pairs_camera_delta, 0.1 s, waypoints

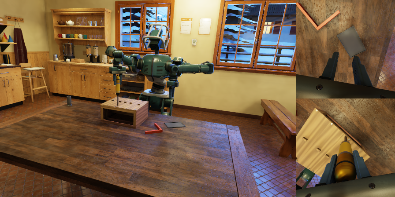R -224 -112 1393, -4 96 26, -82 12 -57, 31. L 177 -18 1442, -4 96 27, 48 -21 85, 30. Base. Camera 1369, 5 -96 -27

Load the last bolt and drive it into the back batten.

R: position x=+0 y=+0 z=-1 rotation rx=-0.1 ry=+0.0 rz=+0.1 grip=-31 | L: position x=-1 y=+0 z=+1 rotation rx=+0.3 ry=+0.1 rz=+0.2 | base forward=+0 left=+0 turn_left=+0.0
